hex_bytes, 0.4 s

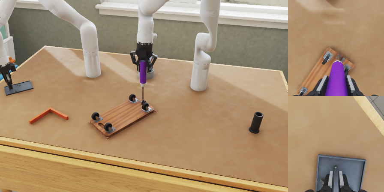R -761 828 1281, 0 100 0, -59 0 81, 8. L -1 649 1166, -6 100 -2, 97 5 -22, 35. Camera 868, 0 57 82, 100 0 0

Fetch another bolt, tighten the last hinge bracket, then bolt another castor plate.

8097F98808017FD832E4F803818828800800800AFB
